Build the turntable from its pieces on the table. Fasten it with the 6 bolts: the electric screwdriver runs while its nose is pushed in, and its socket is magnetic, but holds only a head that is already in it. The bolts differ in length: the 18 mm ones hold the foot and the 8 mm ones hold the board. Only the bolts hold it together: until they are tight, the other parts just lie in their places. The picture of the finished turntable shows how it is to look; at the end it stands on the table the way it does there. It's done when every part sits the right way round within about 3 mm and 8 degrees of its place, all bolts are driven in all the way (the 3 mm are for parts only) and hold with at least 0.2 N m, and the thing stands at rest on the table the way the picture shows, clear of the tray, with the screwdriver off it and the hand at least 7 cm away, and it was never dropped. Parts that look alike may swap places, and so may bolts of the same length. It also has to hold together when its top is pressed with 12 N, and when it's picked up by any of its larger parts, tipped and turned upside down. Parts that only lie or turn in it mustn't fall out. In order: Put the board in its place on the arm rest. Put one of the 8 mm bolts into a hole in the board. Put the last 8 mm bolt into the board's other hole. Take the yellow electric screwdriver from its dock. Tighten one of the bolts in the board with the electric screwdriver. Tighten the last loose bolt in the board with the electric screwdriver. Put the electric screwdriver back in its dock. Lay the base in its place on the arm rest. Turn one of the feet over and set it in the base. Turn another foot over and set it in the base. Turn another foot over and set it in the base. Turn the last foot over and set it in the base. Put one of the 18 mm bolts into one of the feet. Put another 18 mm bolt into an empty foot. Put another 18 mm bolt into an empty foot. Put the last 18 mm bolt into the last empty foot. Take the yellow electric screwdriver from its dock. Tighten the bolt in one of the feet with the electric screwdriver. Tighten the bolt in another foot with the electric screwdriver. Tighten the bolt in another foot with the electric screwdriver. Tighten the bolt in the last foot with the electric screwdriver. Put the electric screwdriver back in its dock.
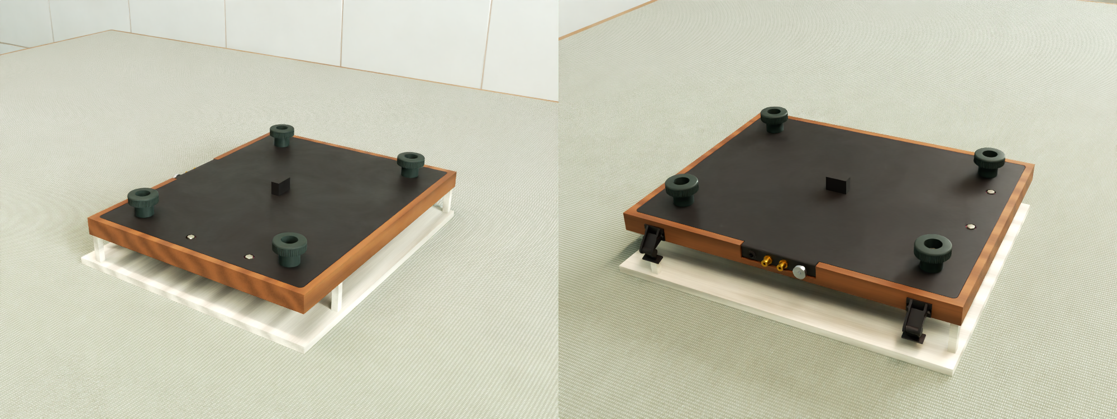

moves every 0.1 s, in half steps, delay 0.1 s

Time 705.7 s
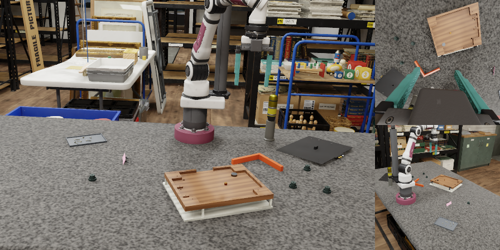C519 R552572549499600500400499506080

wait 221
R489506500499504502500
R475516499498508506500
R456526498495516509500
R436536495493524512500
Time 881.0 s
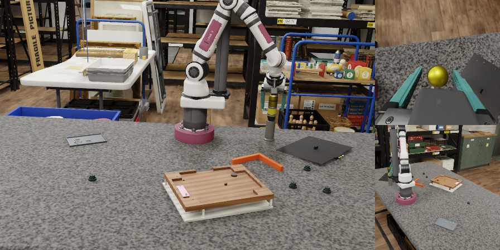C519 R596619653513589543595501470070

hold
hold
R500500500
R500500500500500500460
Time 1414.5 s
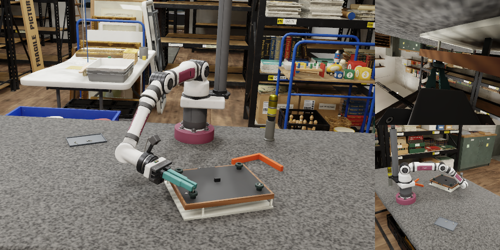C519 R510634497583515446555502584006

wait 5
R498502499
hold
R500502500
R500504500
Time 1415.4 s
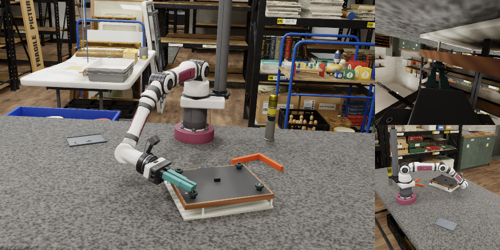C519 R510634497583515446554502584006

hold
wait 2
R500504500
hold
hold
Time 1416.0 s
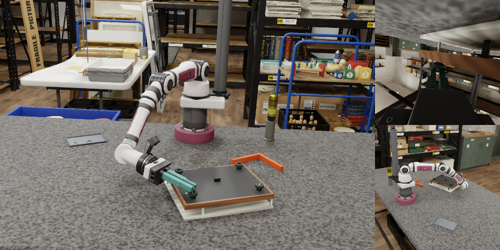C519 R510635497583515446554502584006

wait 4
R500502500
R500500500
R500496500
R500494500
R500494500
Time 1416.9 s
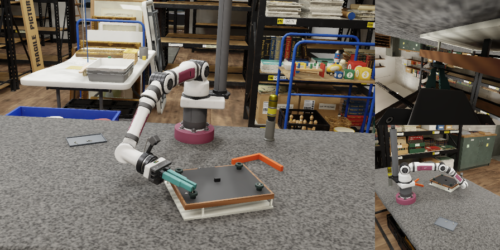C519 R510634497583515446555502584006

hold
hold
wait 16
R500500500498500499500
R502502501
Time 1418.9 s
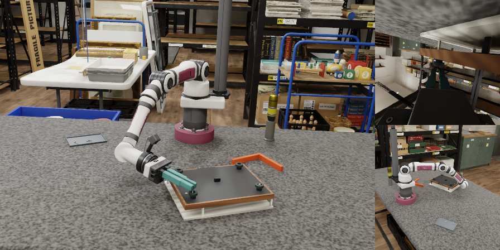C519 R510634497583515446554502584006

R502502501497500501500
hold
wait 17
R500502500
hold
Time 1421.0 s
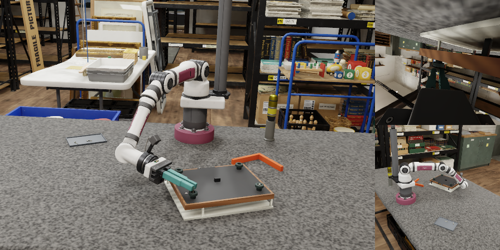C519 R510634497583514446554504584006

R500502500
R500502500
R500504500
hold
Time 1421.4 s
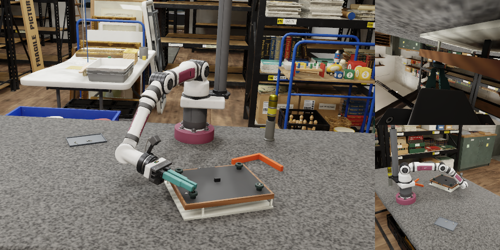C519 R510635497583514446554504584006

R500502500
R500504500
hold
hold
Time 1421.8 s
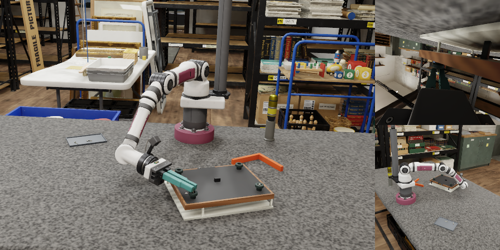C519 R510635497583514446554504584006

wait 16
R500500500500500500514
R500500500500500500505
hold
hold
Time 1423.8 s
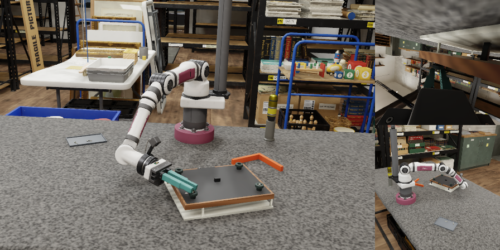C519 R510635497583514446554504584019

hold
hold
hold
hold
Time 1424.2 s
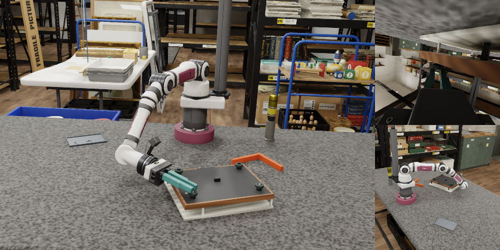C519 R510635497583514446554504584011

R500494500
R499484502
R491478507
R479474511
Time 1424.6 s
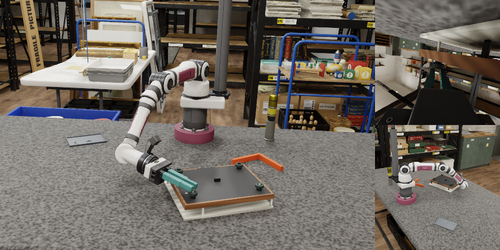C519 R510634497583514446555504584011

R471476515
R472478517
R480484514
R492494505
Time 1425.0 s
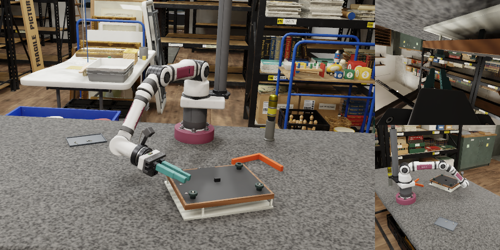C519 R505629500582515445555504584011

hold
hold
hold
hold
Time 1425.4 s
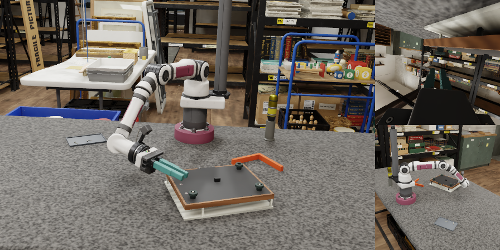C519 R504628501583515446554504584011

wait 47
R491498512506502500500
R481498527515504501500
R469498542523504500500
R460498555532506501500
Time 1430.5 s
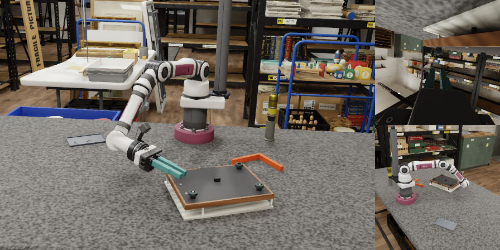C519 R502628504582517445556500583011

R453496561536508501500
R451498563536508501500
R452498563536510501500
R455500562536510501500
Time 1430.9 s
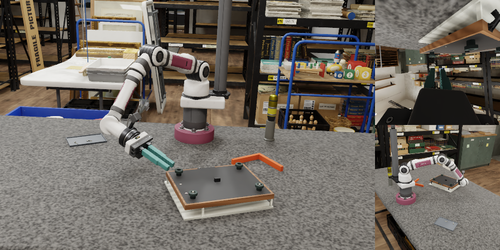C519 R492627517578531445561480576011

R453500561535512503500
R449500560535514503500
R449502560535514503500
R451504561535514503500
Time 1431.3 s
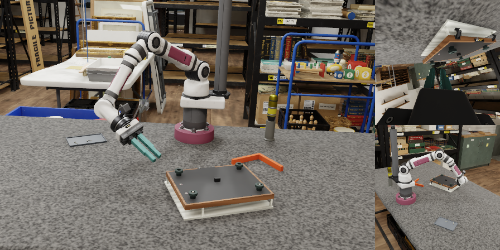C519 R481627530571546447569463562011

R453504561533516502500
R452502563533518502500
R451504563533518502500
R450508558533520504500
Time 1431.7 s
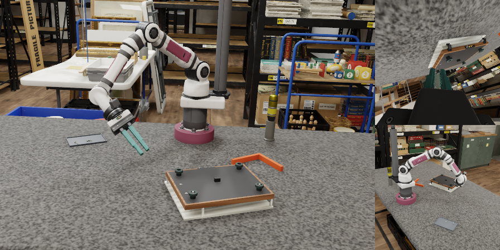C519 R471627544564559451577451542011

R450508558533520504500
R449508560531522503500
R451510561531522503500
R451510561530522505500
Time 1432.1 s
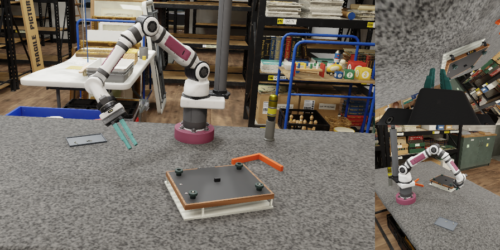C519 R460628557555571456583446517011

R451510561530524505500
R451510563530526505500
R451510563528526506500
R451508563528526506500
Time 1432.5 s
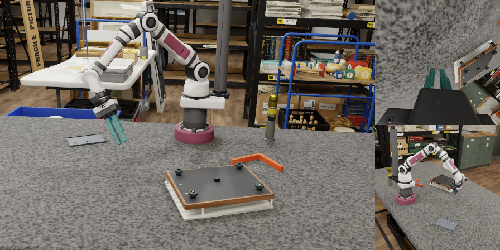C519 R449630570545581463585448490011

R451508561528526506500
R451512563525526507500
R450514564525528507500
R450514564525528507500
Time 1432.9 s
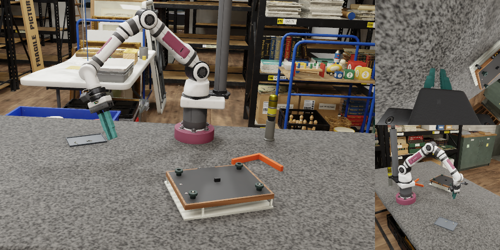C519 R439631583535589471582456464011

R450514564524528509500
R448514564524530509500
R446514563524530511500
R446516563522530510500
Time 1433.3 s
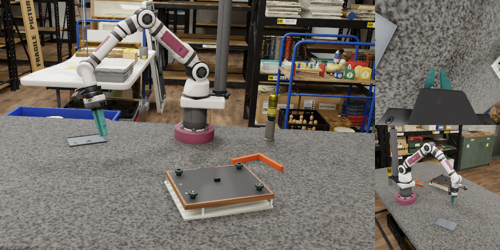C519 R428634597525595480574468440011

R447518566522530510500
R447516566521530512500
R445516565520532514500
R445516565518532513500
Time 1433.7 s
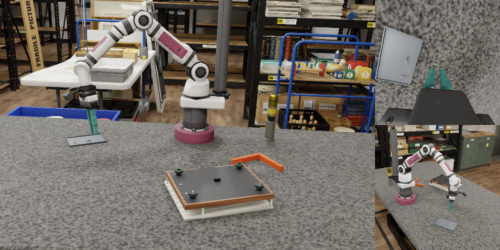C519 R417637610514598489560483422011

R452524559517528513500
R459532551515524512500
R472538534510516508500
R485538518506508507500
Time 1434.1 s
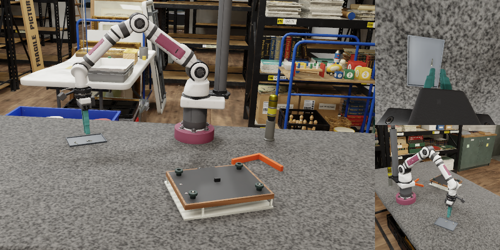C519 R407643622505600499543497410011

R495526507503502503500
hold
R498502499
hold
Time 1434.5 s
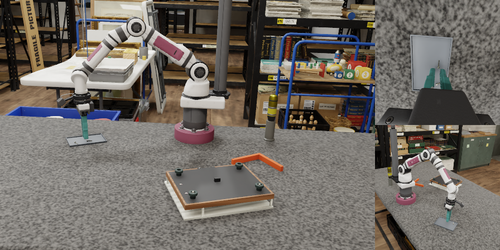C519 R405648624502600501539500408011

hold
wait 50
R502502501
R503506499
R503510497
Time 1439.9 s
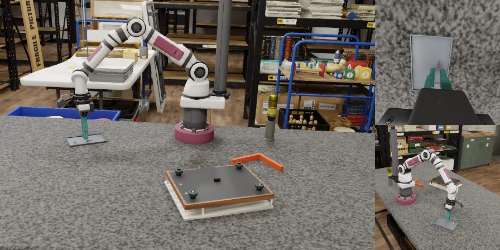C519 R405649624502600501540500408011

R503514497500498500500
R501516498
R500514500
R500508500
